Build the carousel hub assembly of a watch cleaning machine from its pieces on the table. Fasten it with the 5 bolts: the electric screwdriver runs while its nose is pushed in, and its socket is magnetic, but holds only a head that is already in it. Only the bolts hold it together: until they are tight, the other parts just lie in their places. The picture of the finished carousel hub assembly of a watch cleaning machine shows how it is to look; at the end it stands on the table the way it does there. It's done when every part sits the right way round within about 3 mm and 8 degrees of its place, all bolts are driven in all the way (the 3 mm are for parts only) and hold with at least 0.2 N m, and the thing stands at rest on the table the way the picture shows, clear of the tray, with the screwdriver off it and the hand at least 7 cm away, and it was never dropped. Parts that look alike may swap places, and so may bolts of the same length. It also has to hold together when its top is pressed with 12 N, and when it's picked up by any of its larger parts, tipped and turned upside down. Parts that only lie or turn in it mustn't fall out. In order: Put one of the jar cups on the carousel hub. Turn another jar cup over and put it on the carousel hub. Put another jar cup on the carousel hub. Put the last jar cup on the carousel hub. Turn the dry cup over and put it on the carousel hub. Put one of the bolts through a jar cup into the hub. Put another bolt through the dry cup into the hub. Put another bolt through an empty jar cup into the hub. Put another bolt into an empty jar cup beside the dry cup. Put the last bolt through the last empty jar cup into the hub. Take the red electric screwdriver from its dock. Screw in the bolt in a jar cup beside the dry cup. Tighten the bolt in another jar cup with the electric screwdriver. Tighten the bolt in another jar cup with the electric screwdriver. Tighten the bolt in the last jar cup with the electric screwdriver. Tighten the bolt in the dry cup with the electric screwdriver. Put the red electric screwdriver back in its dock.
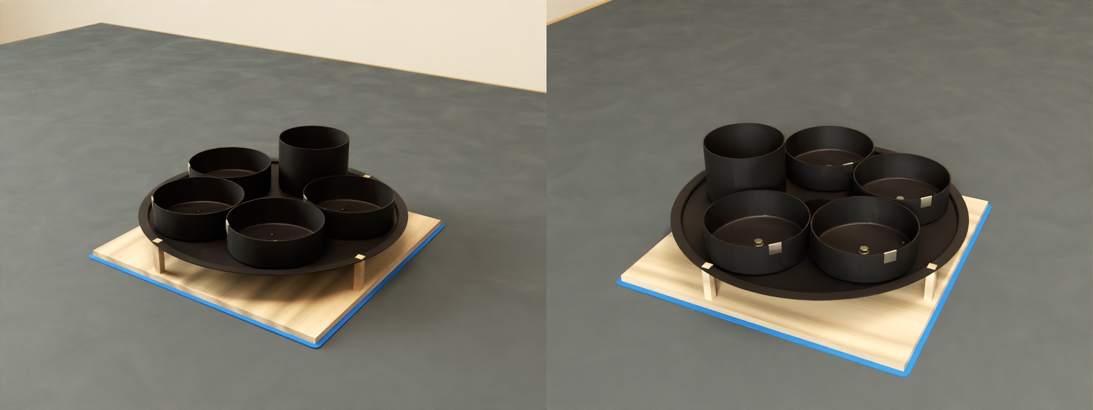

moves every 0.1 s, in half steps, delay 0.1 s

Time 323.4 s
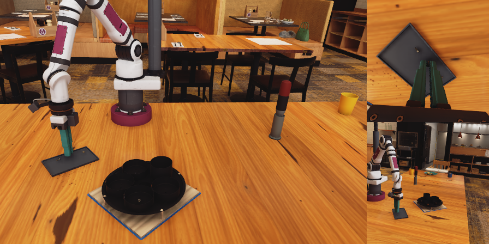C526 R417625441499600500502500600006

R500508500498482501500
R500510500500494500514
R500508500500498500507
R500502500500500500500
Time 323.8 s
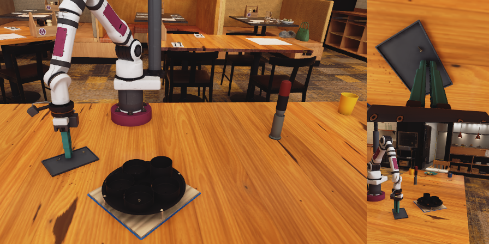C526 R417627441499600499487500599006

R500500500
hold
hold
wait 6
R498492501
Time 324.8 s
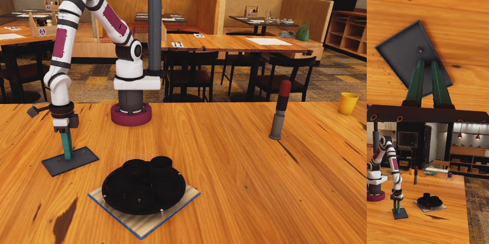C526 R417628441499600499487500599013

R498476501501500502500
R498470501499500507500
R498476501499500518500
R498486501498500525500
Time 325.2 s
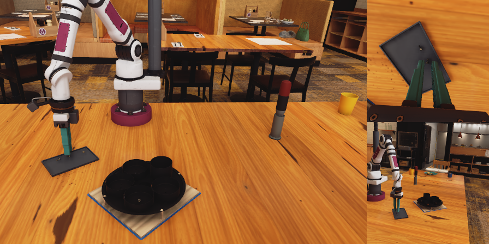C526 R416623441495600499487501599013

R503492501498500525500
R504496500497500523500
R505498502497500523500
R507498501497500523500
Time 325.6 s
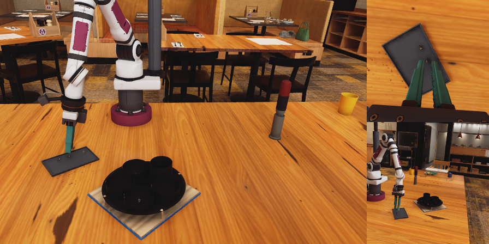C526 R417621441478597497487500599013

R506498499497500523500
R509500500498500529500
R510500502496500537500
R512498503494500546500
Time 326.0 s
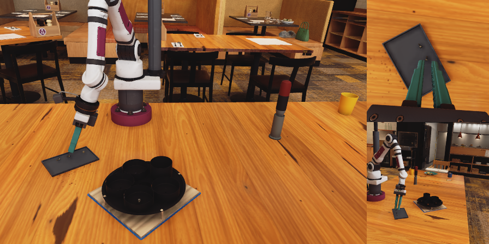C526 R419621442459591495486499599013

R516496502493500558500
R519494498492500565500
R521494497490500566500
R520496500492500560500
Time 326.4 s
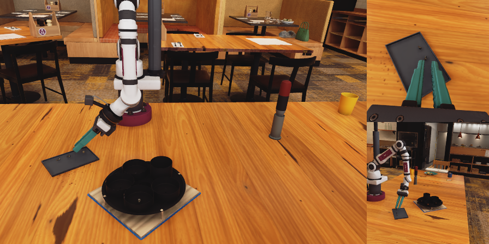C526 R422621442425565491487499599013

R519498503494500555500
R514500502495500544500
R510506502497500528500
R505510502499500513500
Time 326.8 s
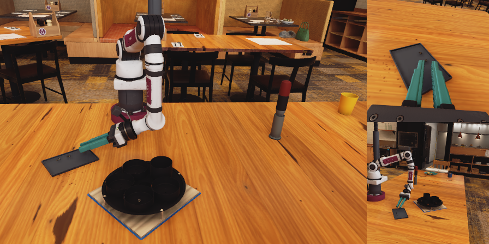C526 R426620443407534488487499599013

R503506501500500504500
R500502500
R500500500500500500500
hold
R500500500
hold
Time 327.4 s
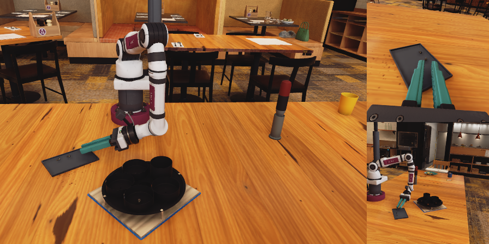C526 R426622443405530488487498599013

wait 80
R497502499
R489504496
R480508494
R473510492
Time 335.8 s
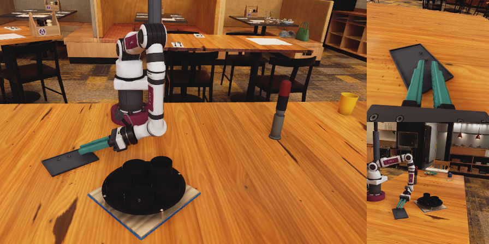C526 R425622442405530488487498599013

R471512493
R472512495
R476510495
R481508497
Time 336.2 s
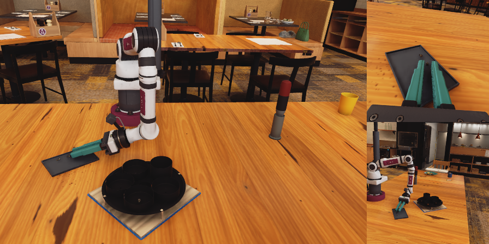C526 R419625441405530489488498599013

R486506498
R492504497
R497504499
hold
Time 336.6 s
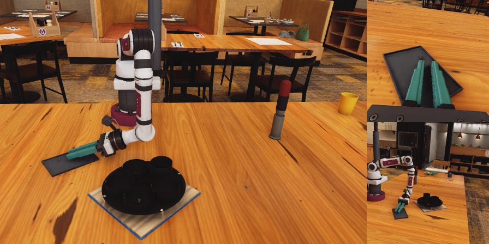C526 R416626440405530488487498599013

hold
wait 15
R500502500502500499487
hold
hold
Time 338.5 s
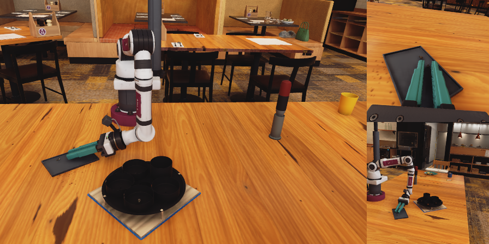C526 R416626440405529488487498599007

hold
hold
hold
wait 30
R500492500
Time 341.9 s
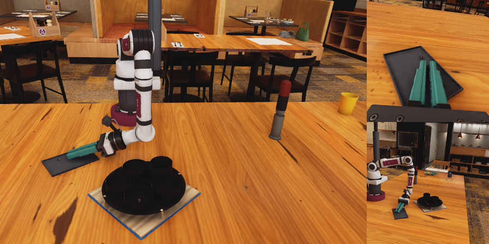C526 R416626440405529488487498599006

R500476500
R506466493506498493500
R518468486515496485500
R533474470525492473500
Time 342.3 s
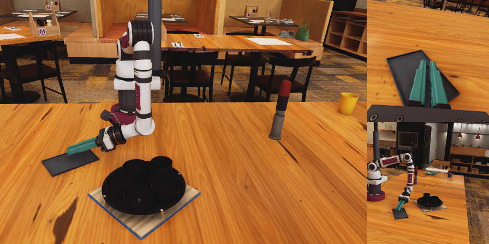C526 R417621439407534488486496599006

R546476456532488464500
R555476445534484459500
R557478442534482459500
R556480444532480459500
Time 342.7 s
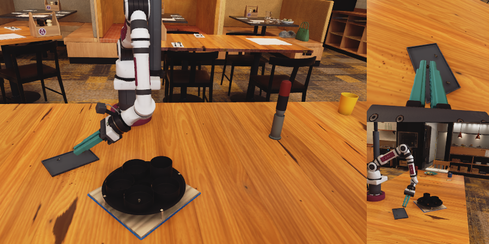C526 R428616430420559491473478594006

R554482448528478459500
R552486449526476460500
R552488451522476462500
R554490450521476462500
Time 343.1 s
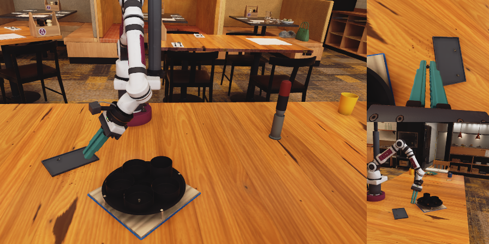C526 R440612419441581494451470582006

R554492450520476461500
R556494449518474461500
R556494449515472460500
R560496447514470457500
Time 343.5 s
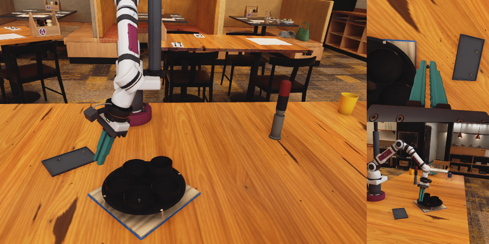C526 R451610408465594498429476566006

R561496445511470456500
R557498451509472461500
R547506462507476466500
R531518475503484477500
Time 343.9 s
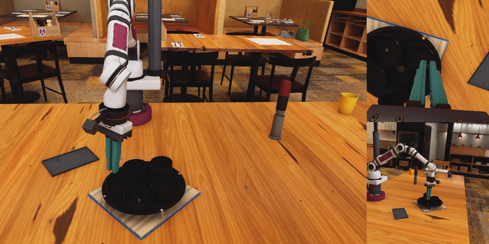C526 R464608397493600502413493548006

R515528489501494487500
R504526498
R501516502
hold
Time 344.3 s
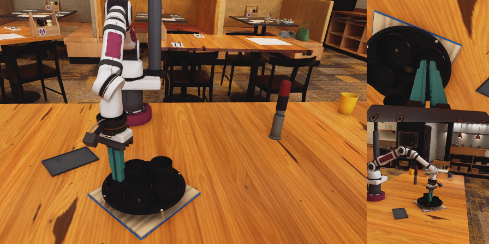C526 R467613395501600502410500544005

hold
hold
R500500500
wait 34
R500502500
R500508500
R499516503
